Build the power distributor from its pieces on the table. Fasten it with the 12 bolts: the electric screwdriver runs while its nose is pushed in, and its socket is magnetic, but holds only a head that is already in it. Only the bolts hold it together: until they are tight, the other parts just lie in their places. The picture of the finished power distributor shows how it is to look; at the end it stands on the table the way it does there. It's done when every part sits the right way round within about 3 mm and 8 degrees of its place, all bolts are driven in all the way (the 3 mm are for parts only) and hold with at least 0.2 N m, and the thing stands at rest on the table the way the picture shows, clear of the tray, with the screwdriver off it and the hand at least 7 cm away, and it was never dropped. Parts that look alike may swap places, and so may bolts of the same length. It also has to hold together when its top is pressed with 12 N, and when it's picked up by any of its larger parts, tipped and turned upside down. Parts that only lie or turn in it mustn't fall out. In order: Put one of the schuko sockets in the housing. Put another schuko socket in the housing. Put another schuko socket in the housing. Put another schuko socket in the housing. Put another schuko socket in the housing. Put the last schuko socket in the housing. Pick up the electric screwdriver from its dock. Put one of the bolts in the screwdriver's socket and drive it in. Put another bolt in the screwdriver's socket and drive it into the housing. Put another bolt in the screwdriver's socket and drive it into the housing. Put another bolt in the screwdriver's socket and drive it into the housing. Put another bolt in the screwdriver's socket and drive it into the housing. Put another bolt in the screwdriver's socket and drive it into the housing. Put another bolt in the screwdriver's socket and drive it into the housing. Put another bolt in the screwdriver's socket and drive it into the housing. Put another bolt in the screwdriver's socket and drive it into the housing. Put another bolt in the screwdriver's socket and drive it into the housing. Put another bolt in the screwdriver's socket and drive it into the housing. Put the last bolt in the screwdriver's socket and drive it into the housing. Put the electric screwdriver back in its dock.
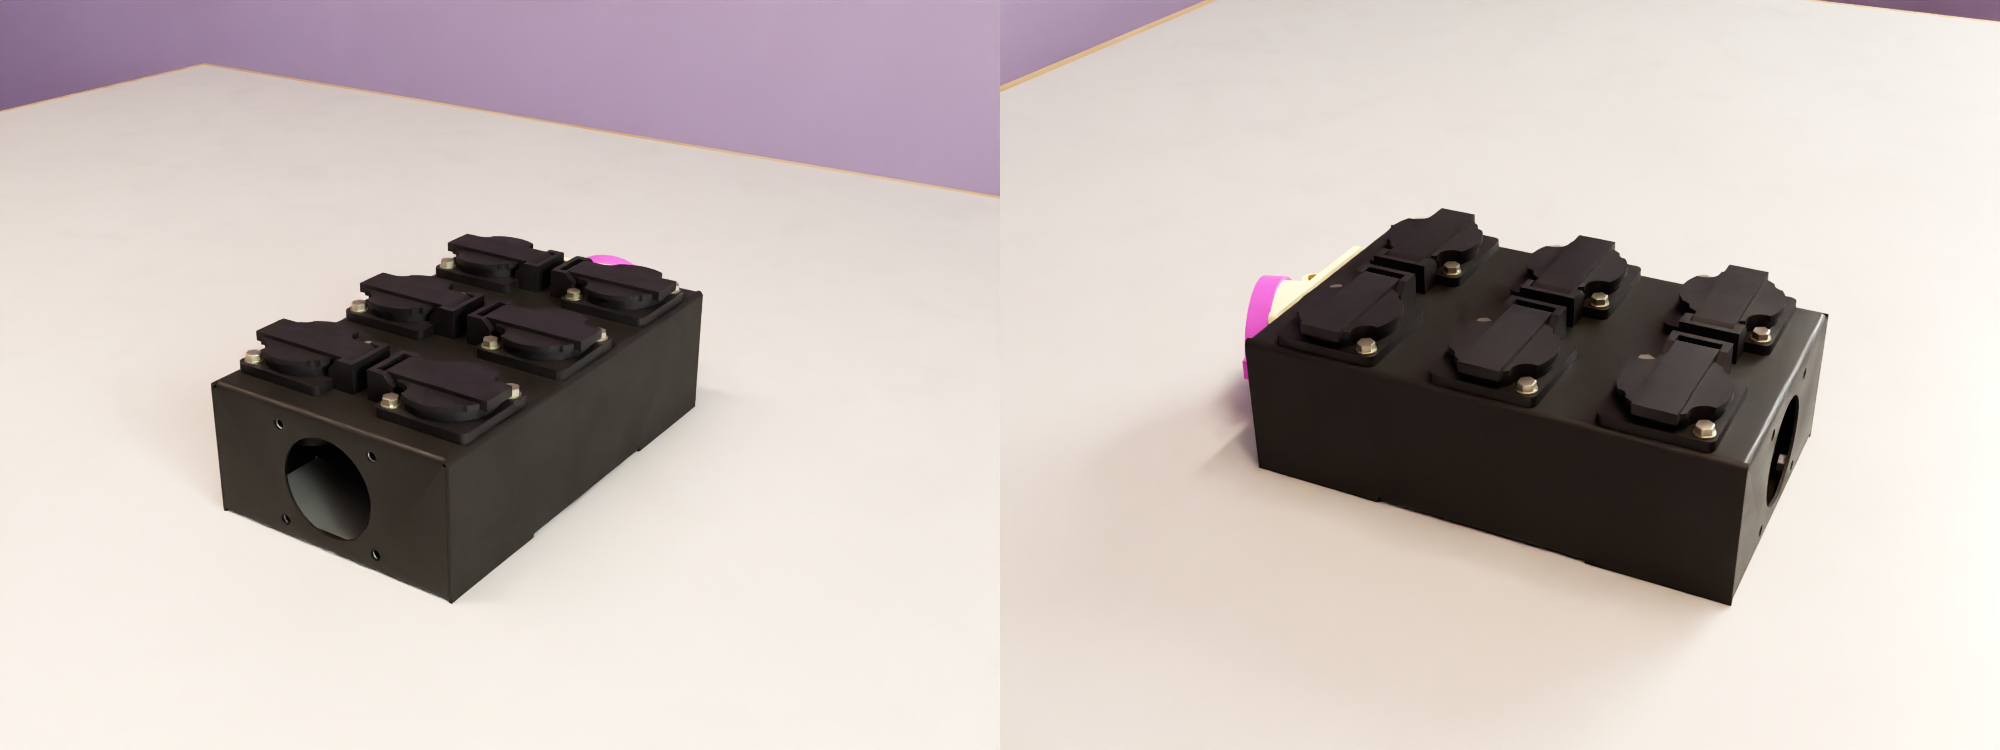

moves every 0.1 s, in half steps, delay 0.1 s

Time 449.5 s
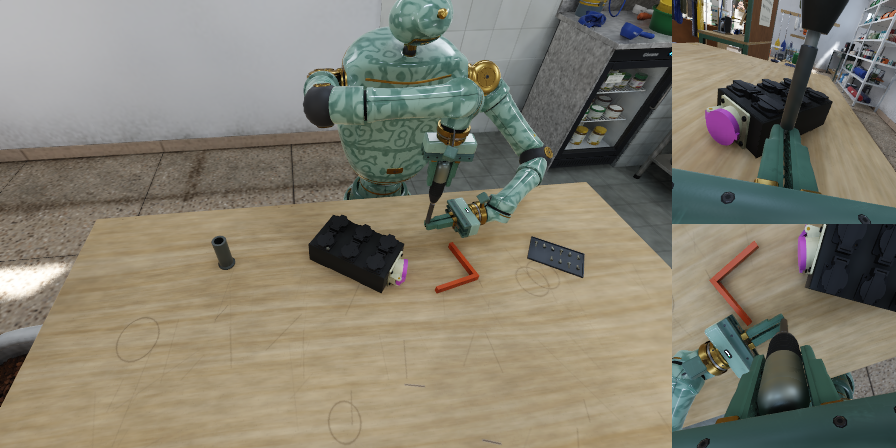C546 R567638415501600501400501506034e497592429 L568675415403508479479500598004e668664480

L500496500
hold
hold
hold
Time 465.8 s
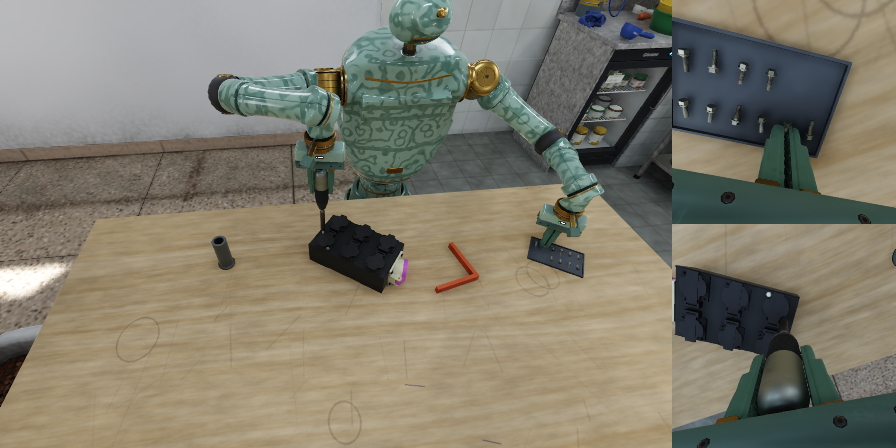C546 R494642412501600500400501506034e437598455 L663698417501600497413502548003e679654487

R502508499
R500508500
R501508502
R501510502
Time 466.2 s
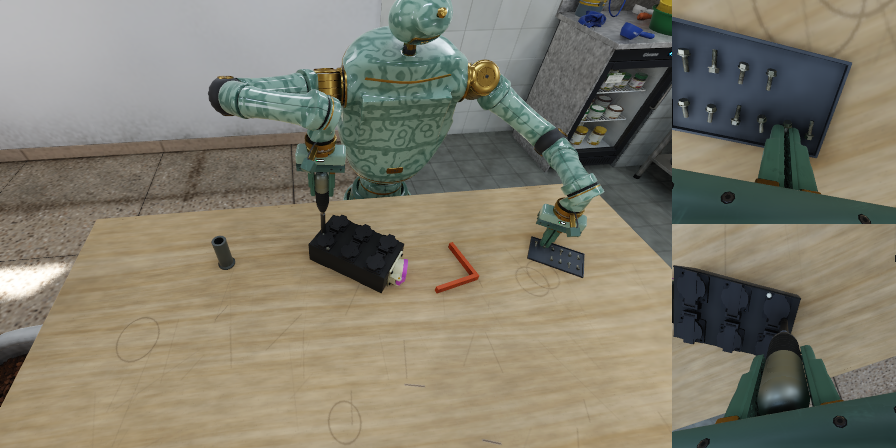C546 R494644412501600500400501506034e437599455 L663698417501600497413502549003e679654487

R500510500
R500508500
R500510500
R500510500
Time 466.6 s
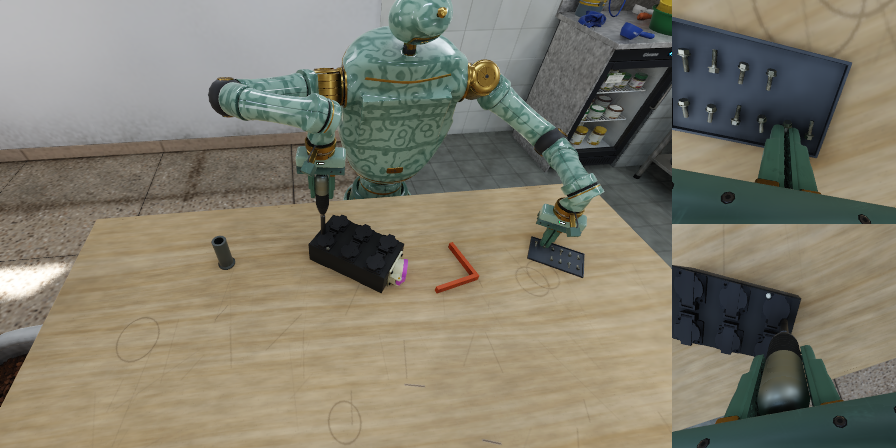C546 R494646412501600500400501506034e437600455 L663698417501600497413502549003e679654487

hold
hold
hold
R500508500
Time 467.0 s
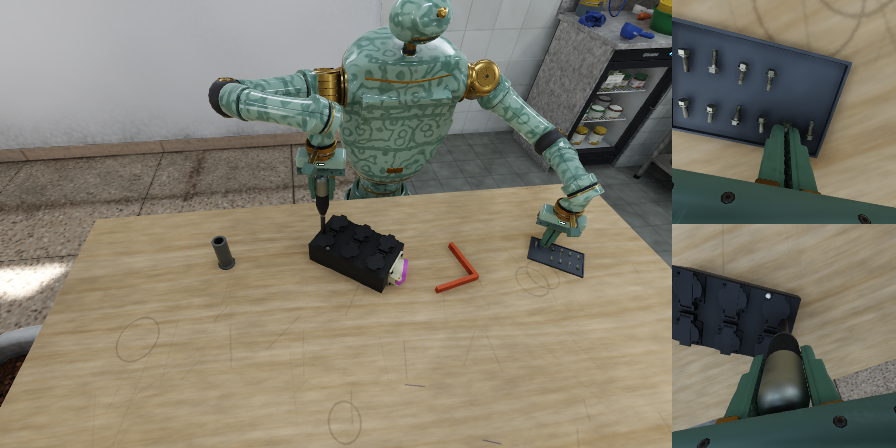C546 R494646412501600500400501506034e437600455 L663698417501600497413502549003e679654487

hold
R500508500
hold
R500508500
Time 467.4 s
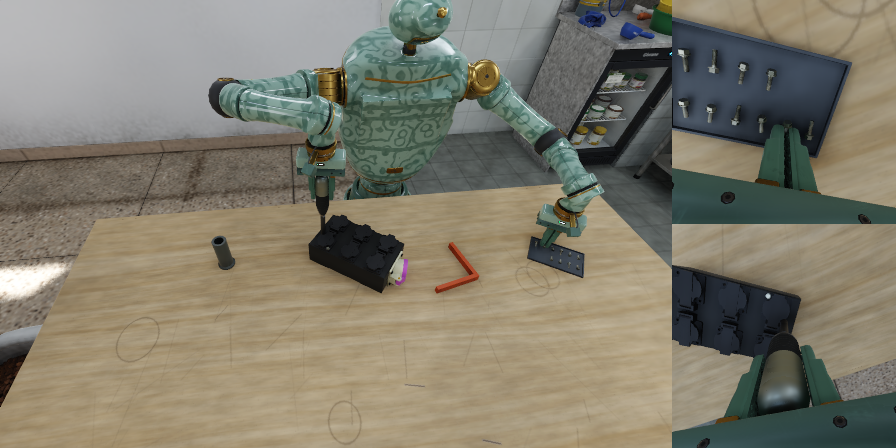C546 R494647412501600500400501506034e437600455 L663698417501600497413502549003e679654487

hold
hold
R500508500
hold
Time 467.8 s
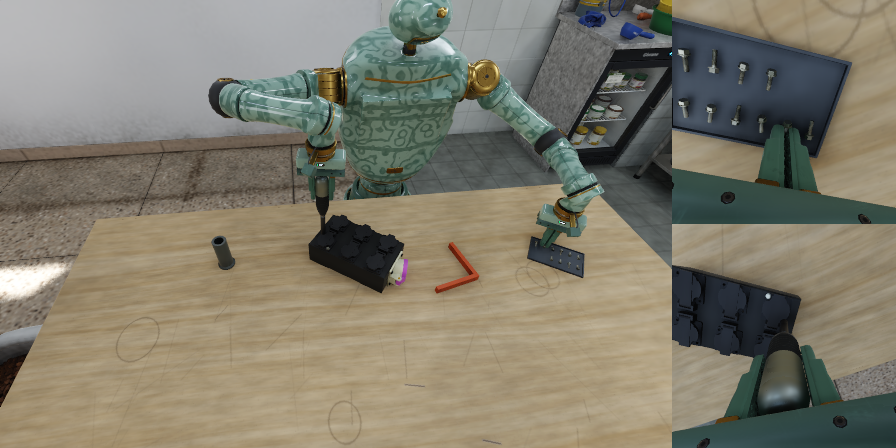C546 R494647412501600500400501506034e437600455 L663698417501600497413502549003e679654487

R500508500
hold
R500508500
hold
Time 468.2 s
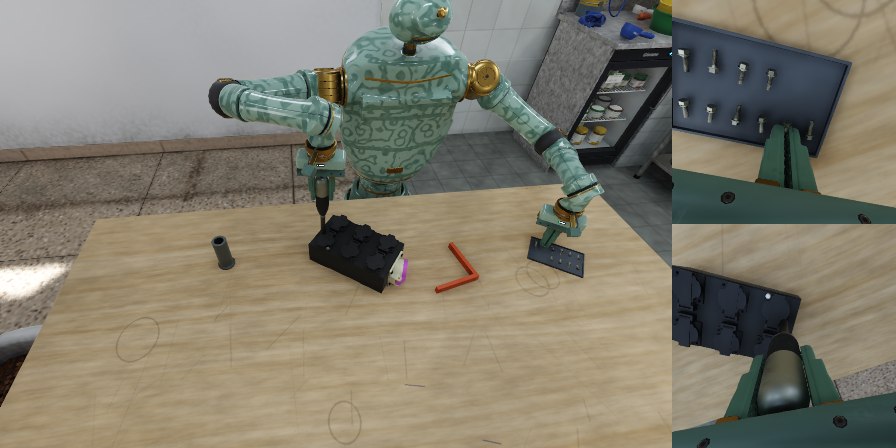C546 R494647412501600500400501506034e437601455 L663698417501600497413502549003e679654487

R500508500
R500508500
hold
R500508500
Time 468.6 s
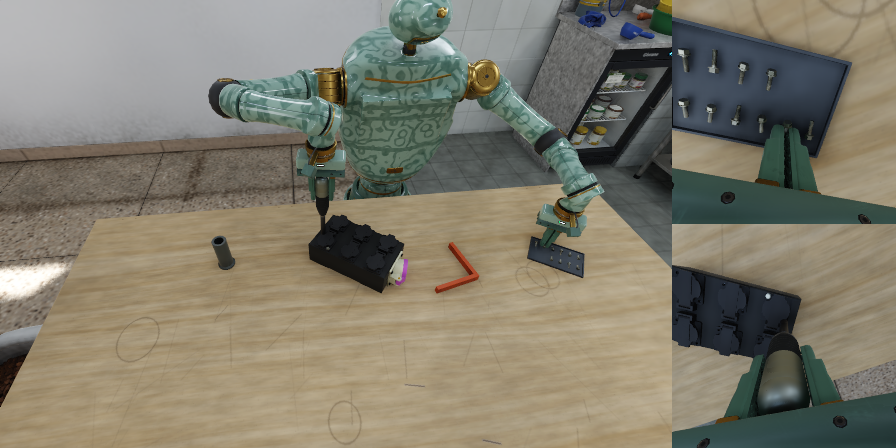C546 R494647412501600500400501506034e437601455 L663698417501600497413502549003e679654487

hold
R500508500
hold
R500508500
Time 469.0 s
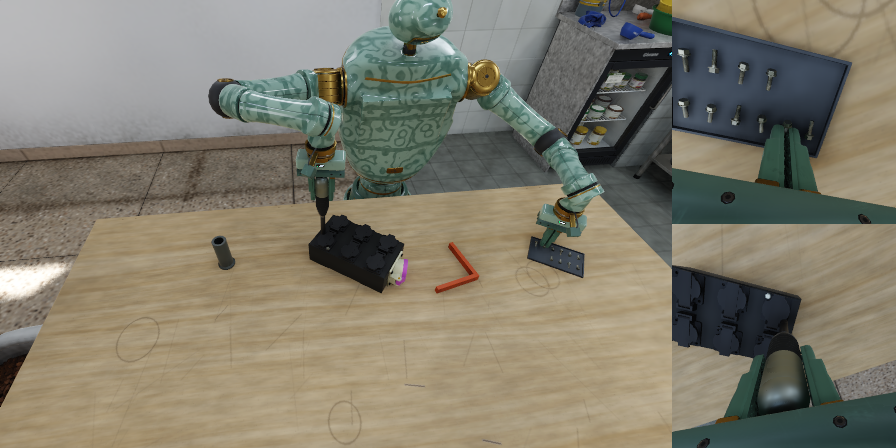C546 R494648412501600500400501506034e437601455 L663698417500600497413502549003e679654487

hold
R500508500
R500510500
hold
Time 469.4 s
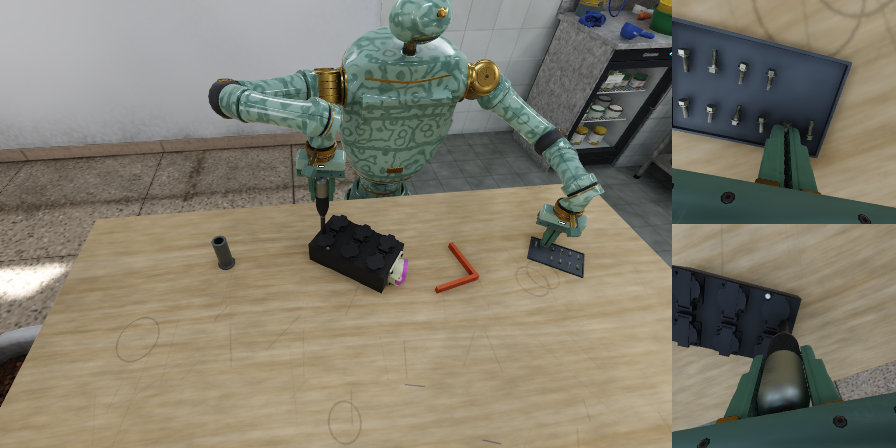C546 R494648412501600500400501506034e437601455 L663698417501600497413502549003e679654487

R500508500
hold
R500508500
hold
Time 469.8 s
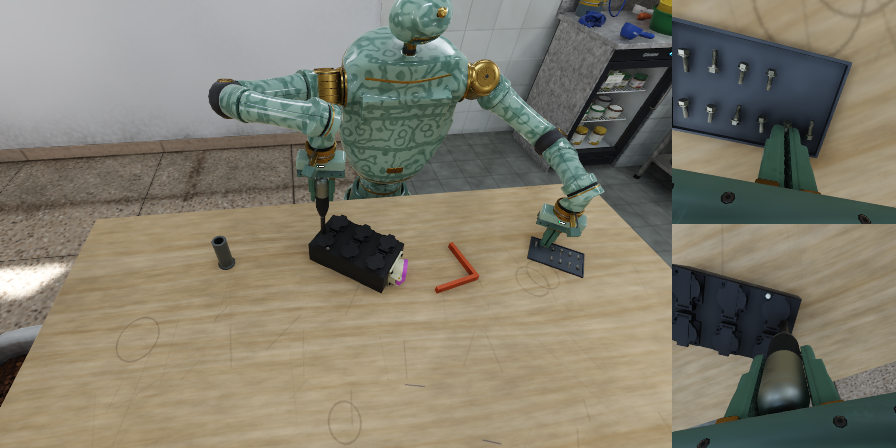C546 R494648412501600500400501506034e437601455 L663698417501600497413502549003e679654487

hold
R500510500
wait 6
Re501560487
hold
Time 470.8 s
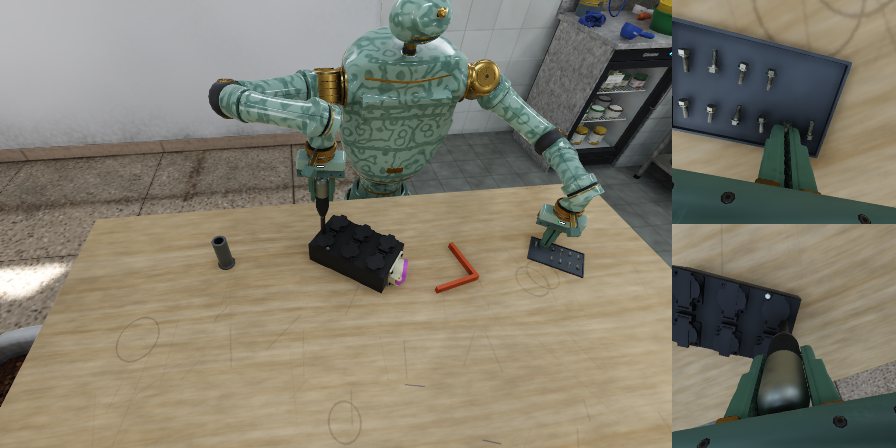C546 R494648412501600500400501506034e437605453 L663698417500600497413502549003e679654487

hold
hold
hold
R500508500 L500500500
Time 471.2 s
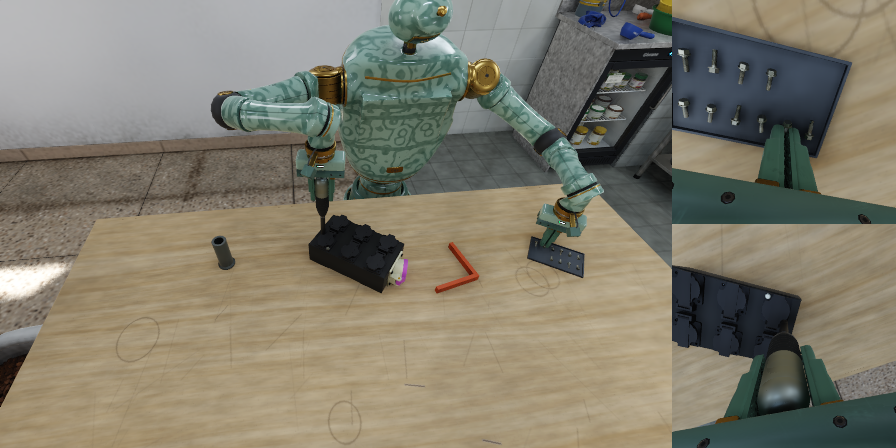C546 R494648412501600500400501506034e437608453 L663698417500600497413502549003e679653487

R500502500 L500484500
R500492500 L498464501501496502500
R501476502 L488446503502480506500
R501460502 L475444503503460512500
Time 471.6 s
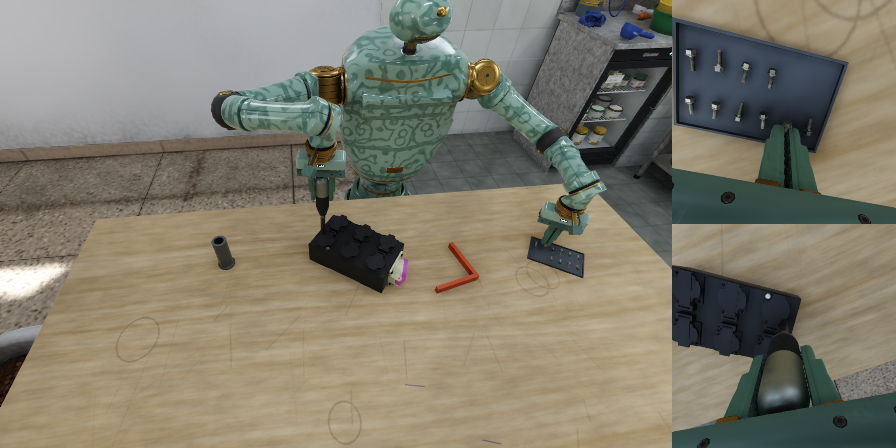C546 R494647412501600501400501506034e437607453 L663694417500600497411501546003e681650486

R507430502 L467462502504440516500
R516420502 L460484503506428521500
R544444502 L455494501507422523500
R572476504 L453496501506422521500
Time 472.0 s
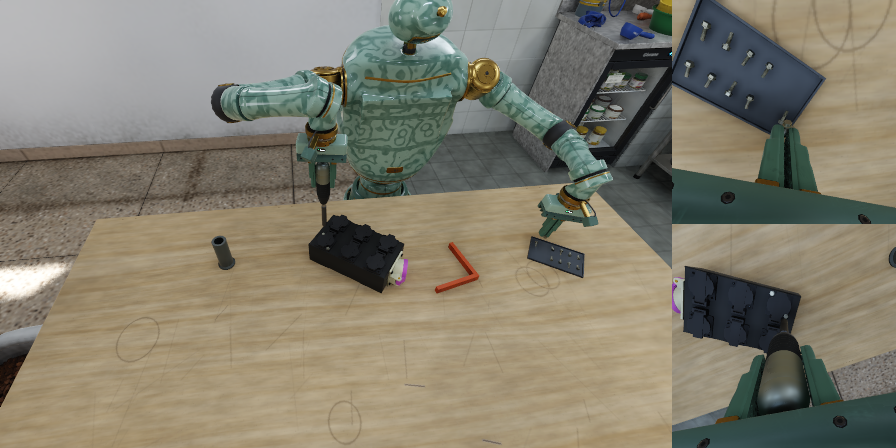C546 R497633412501600500400501506034e441600450 L655687417489599498401489502003e682646486

R590492505 L455496501509424522500
R592496505 L457496500513424523500
R592498505 L455494501518424525500
R592500505 L455492501523426525500
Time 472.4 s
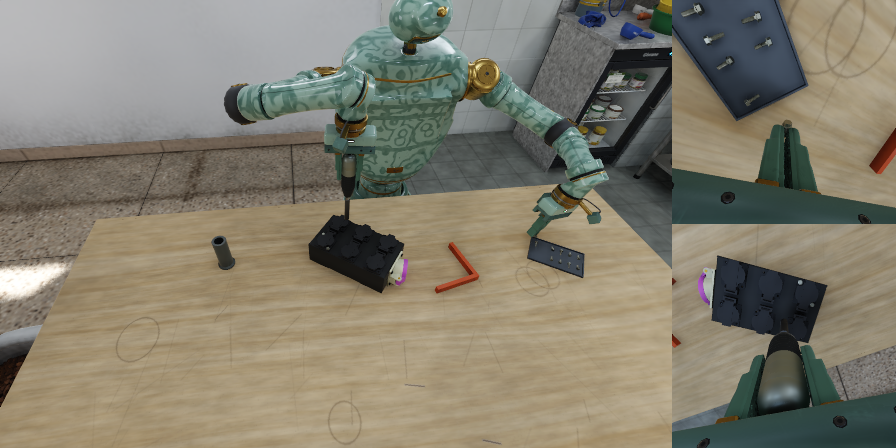C546 R515632413501600501400501506034e454598440 L645686417475597495418476447003e683645487

R593502506 L456492502523426525500
R593502506 L458492502525428525500e503506507
R593502506 L456492502527428526500
R592502505 L455492501530430527500
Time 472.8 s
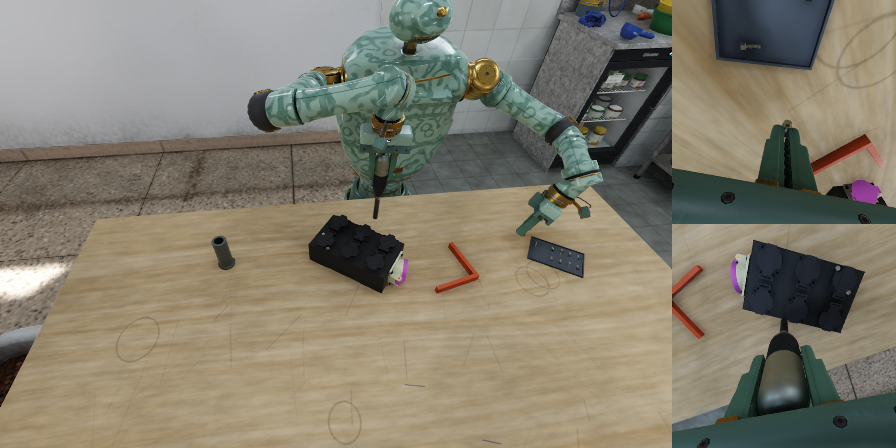C546 R535632414501600501400501506034e471598431 L636684416460592494463478410003e684645488

R590500505 L458492502534432527500
R590500505 L458492502539434528500
R589502503497500499500 L456492502541436529500
R582502502 L455492501541438529500
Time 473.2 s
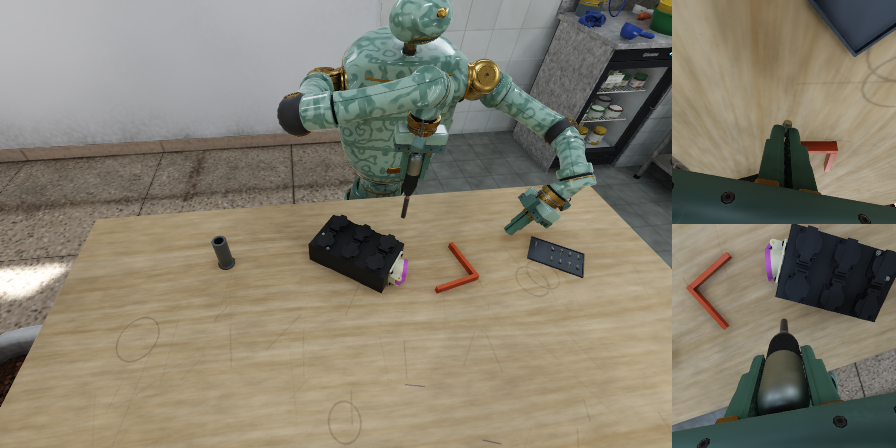C546 R557633415501600500400501506034e489597428 L626683416444583494520506402003e684645488

R565500502 L456492502541438529500
R544498502 L456492502546440529500
R520498503 L456492502549444530500
L455490501551446531500
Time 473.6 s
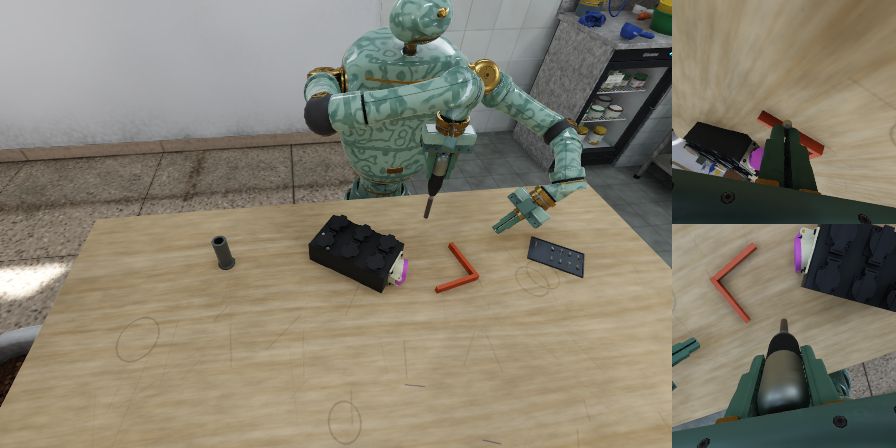C546 R567633416501600500400501506034e498596427 L618682416432573492551539423003e684646489

R500498500 L458490502553448531500
L458490502555450530500
L456492502557452531500
L456490502557452531500
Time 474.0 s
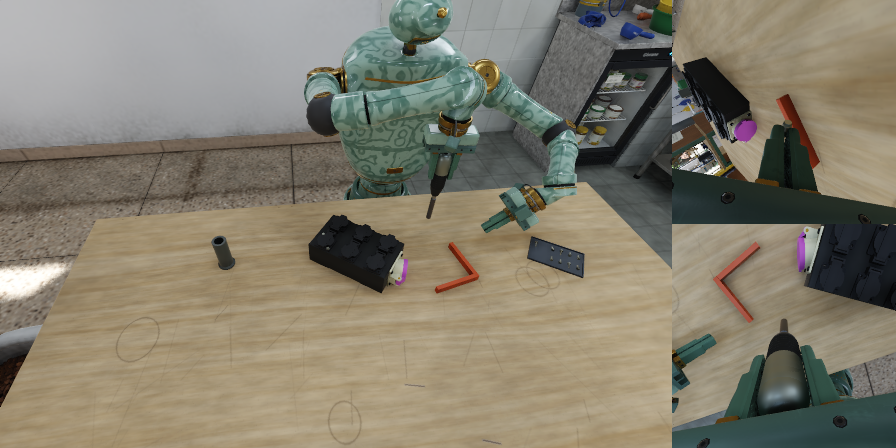C546 R567633416501600500400501506034e498596427 L609680416420560490559574469003e683648489

L458490504560456532500
L458490504563462533500
L458490502564464533500
L460490501564466533500
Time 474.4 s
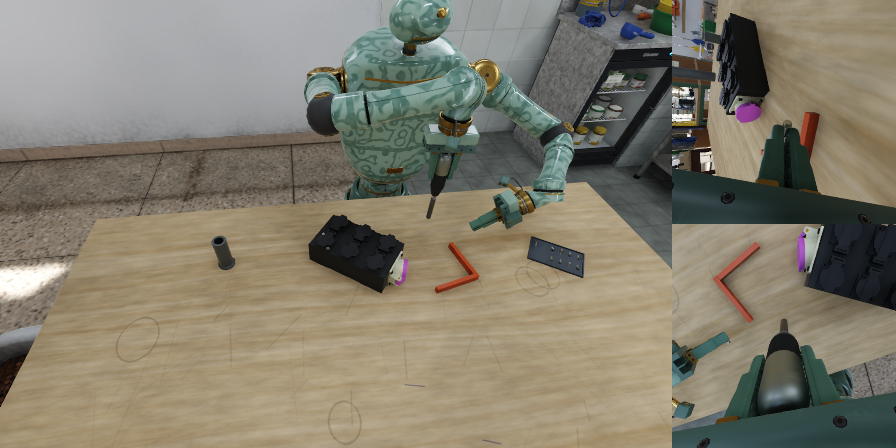C546 R567633416501600500400501506034e498596427 L600679417411544488541588523003e682650488

L460490503564468533500
L462490502562470531500
L464490501559476528500
L467490502556480527500
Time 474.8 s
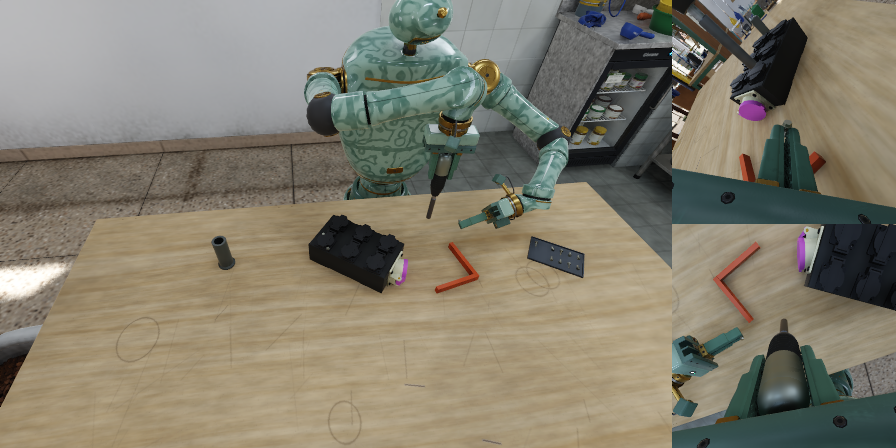C546 R567633416501600500400501506034e498596427 L592677417406530484511572568003e680652487

L467492502556484527500
L467492502556486527500
L468492502556486527500e483524496
L467490502555486526500e477536502
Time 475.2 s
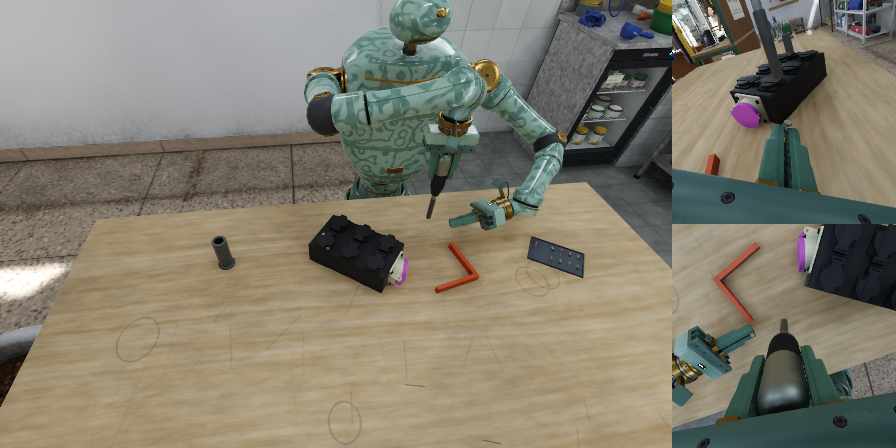C546 R567633416501600500400501506034e498596427 L584676417403517482490538592003e677656485

L463492499547488522500
L458492497538490519500e471534497
L453496495524494512500
L453500495513498506500
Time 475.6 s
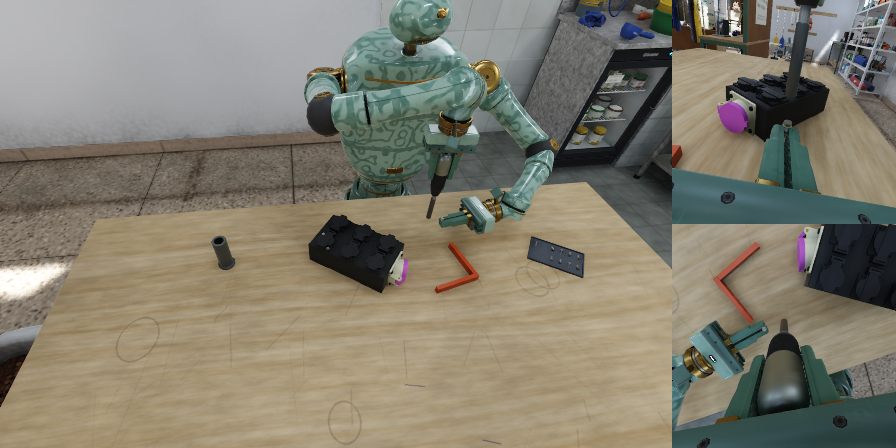C546 R567633416501600500400501506034e498596427 L576674417403508479479503598003e671663484

L457498493
L465498494
L481498497
hold
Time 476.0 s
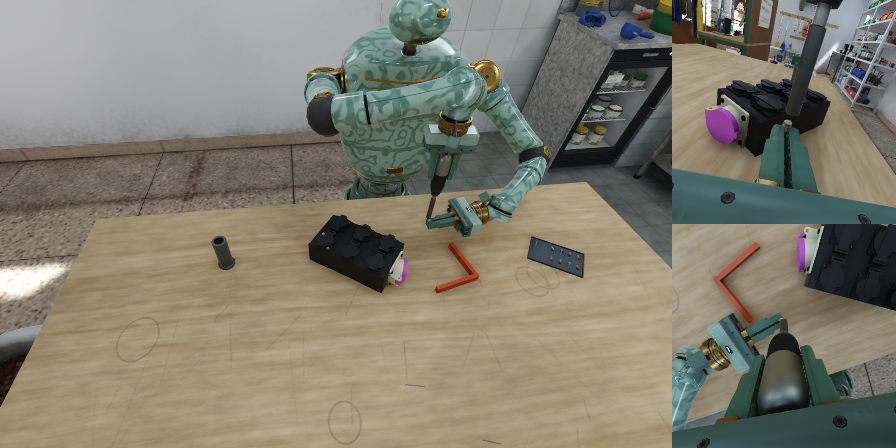C546 R567633415501600500400501506034e498596427 L568674415403507479479500598003e667664480

hold
L501498502
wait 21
R498500501
R497504499
R497508497
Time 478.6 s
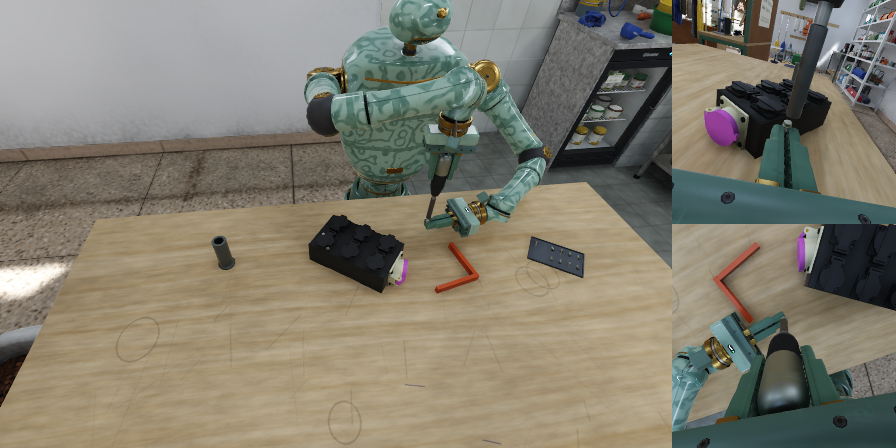C546 R567634415501600500400501506034e498597427 L568674415403507479479500598003e668664480

R499508498
R501508502
R501508502
R499510503
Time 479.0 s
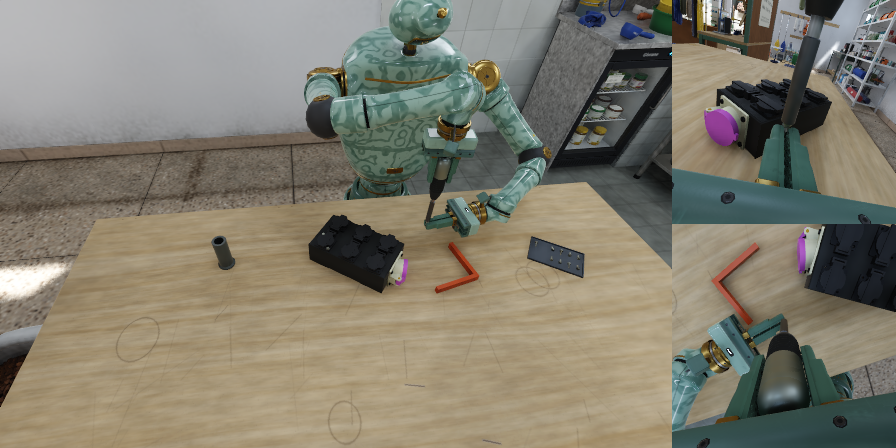C546 R567636415501600500400501506034e498598427 L568675415403508479479500598003e668664480

R499510503 L498494501
hold
hold
hold
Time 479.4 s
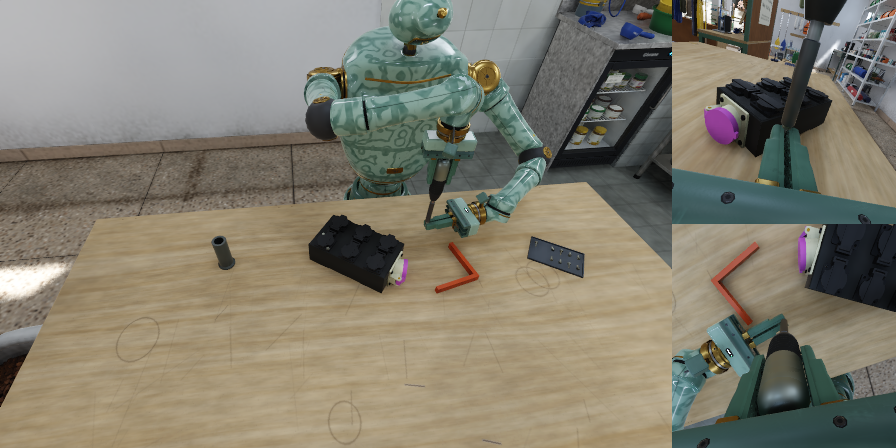C546 R567637415501600500400501506034e498599427 L568675415403508479479500598003e668664480

R498506501
hold
R500504500
R501504502
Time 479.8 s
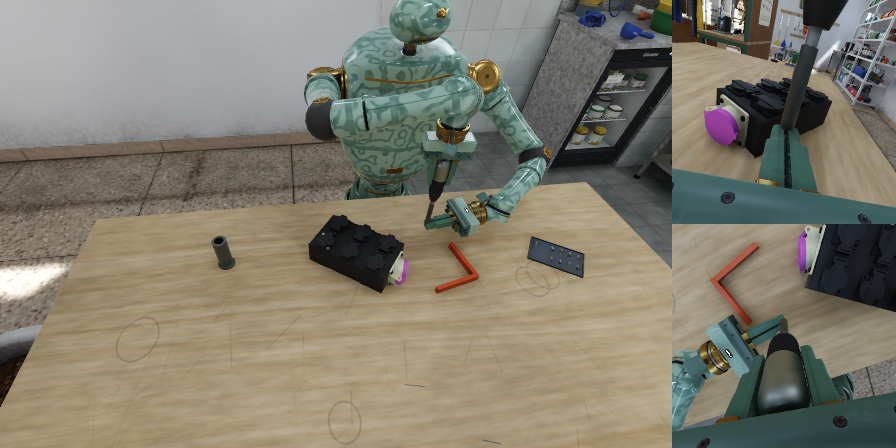C546 R567638415501600500400501506034e498599427 L567675415403508479479500598002e668664480

R501506502
hold
hold
R498506501
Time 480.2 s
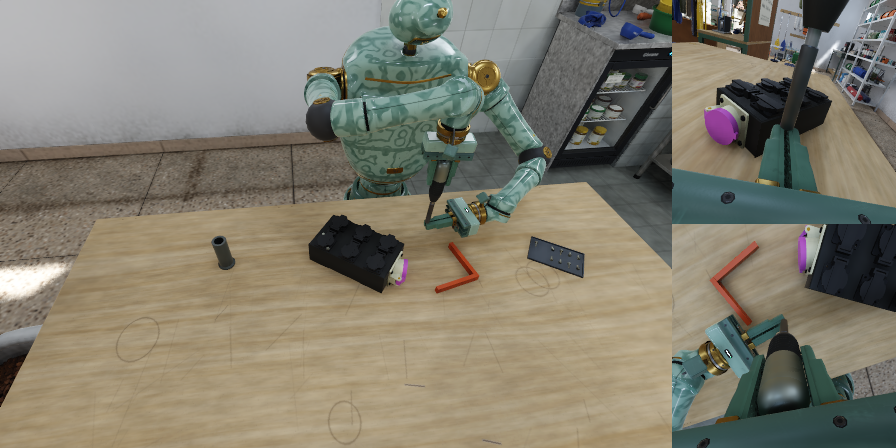C546 R567638415501600500400501506034e498599427 L568675415403508479479500598003e668664480

hold
hold
R501506502
hold
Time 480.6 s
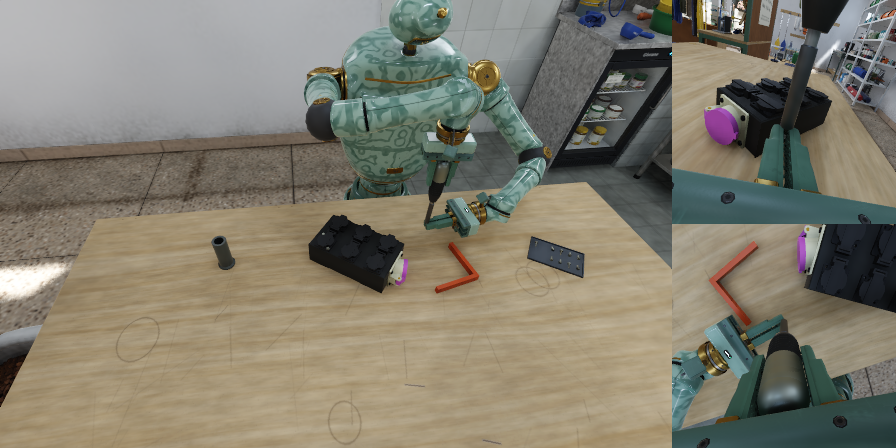C546 R566638415501600500400501506034e498600426 L568675415403508479479500598004e668664480

hold
L498494501501498502506
hold
hold
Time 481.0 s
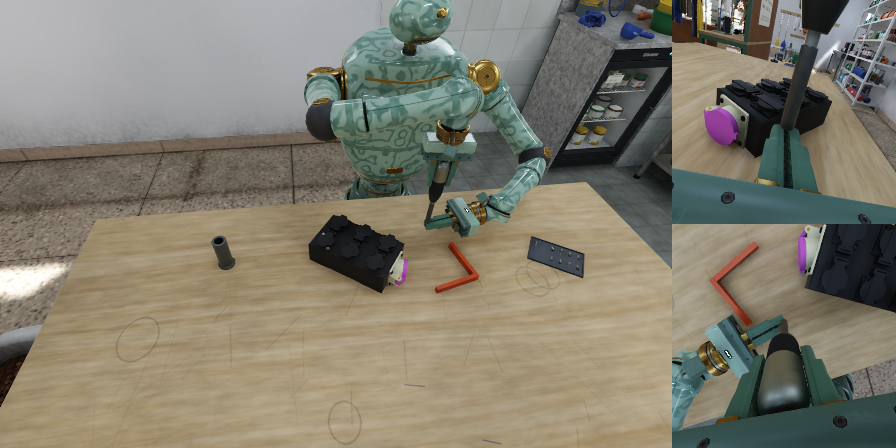C546 R567638415501600499400501506034e498600426 L568675415403508479479500598004e667664480

hold
hold
L501496502
R501496502500500500500 L501498502500500500500
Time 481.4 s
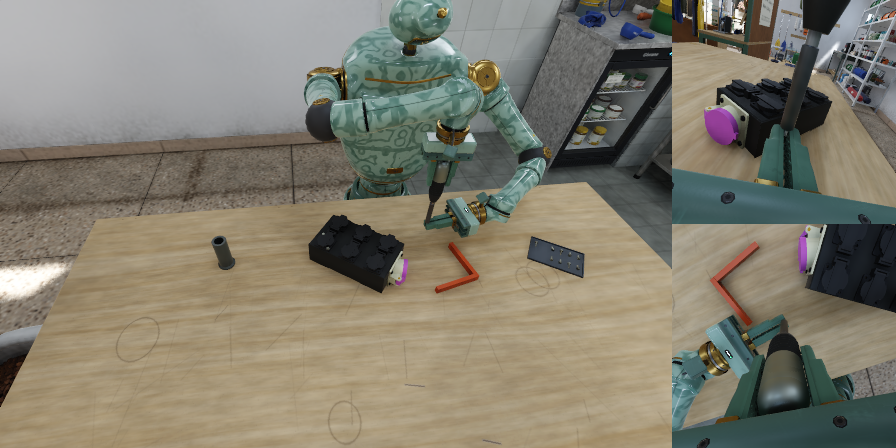C546 R567638415501600499400501506034e498600426 L567675415403508479478500598003e668664480

hold
R499500503
hold
R498502501 L498498501500500500506
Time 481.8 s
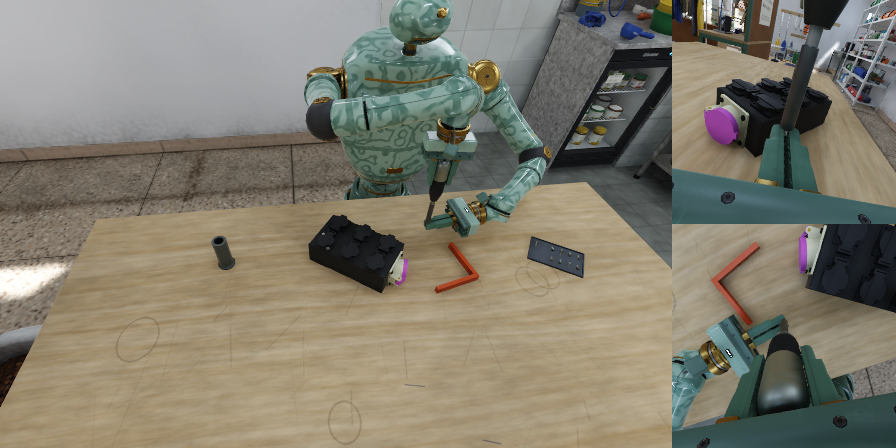C546 R567638415501600499400501506034e498599427 L568675415403508479478500598003e668664480

hold
hold
L501496502
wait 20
L498496501499500503515
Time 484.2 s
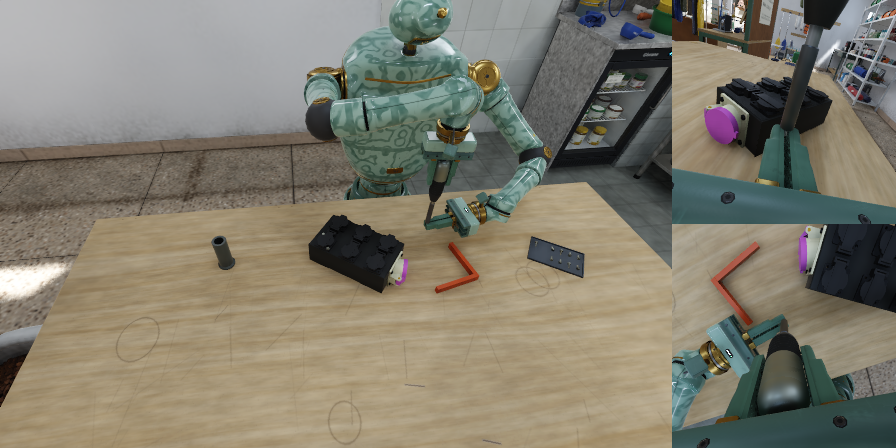C546 R567638415501600499400501505034e498599427 L567675415403509479479500598003e668664480

L498496501499500503513
hold
L501502502
L510502505
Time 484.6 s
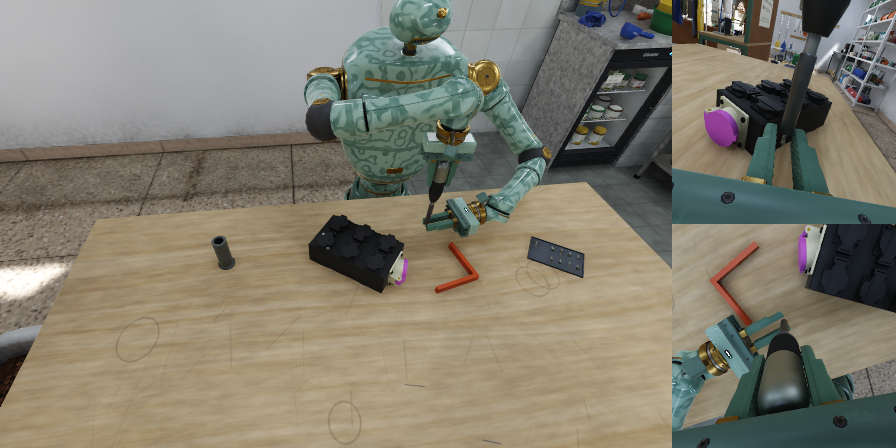C546 R567638415501600499400501506034e498600426 L567675415403507479479500598016e667664480

L529502508
R497492503 L547504511494502496500
R489480504 L565504511478506487500
R470476510 L566506508458510480500
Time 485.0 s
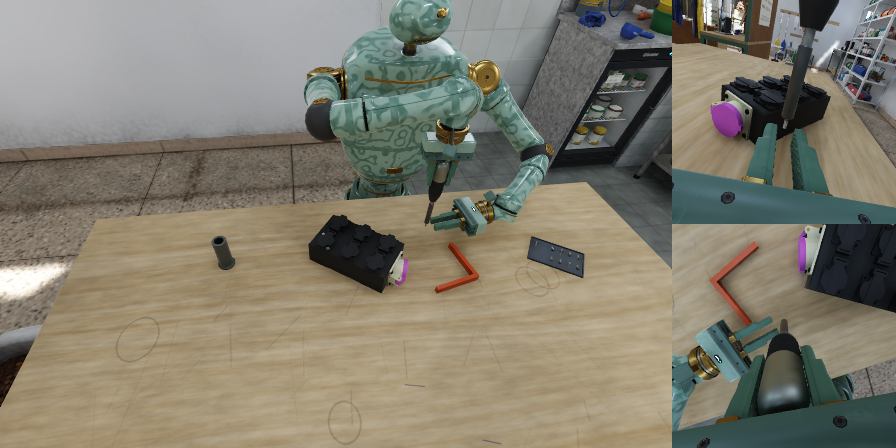C546 R566637415501600499400501506034e497599427 L577675417403510480480507598016e672662485

R442486516 L555506502442514473500
R424496519 L543506496431518467500
R416498520 L539506491428518464500
R416496522 L540506493428520466500
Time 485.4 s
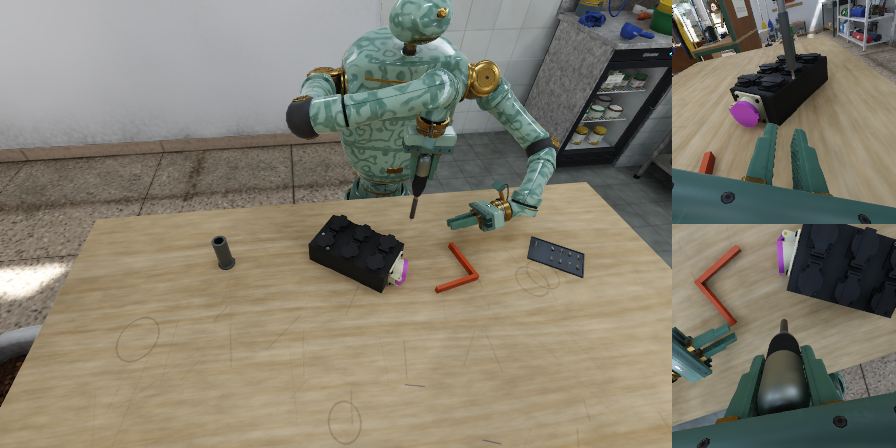C546 R551635418502600499400502506034e482599428 L587677416404523483498554584016e676659487

R415496525 L541506495429522468500
R415498525 L541506495431526467496
R414500523 L541504495433532466500
R416500522 L541504495435534466500
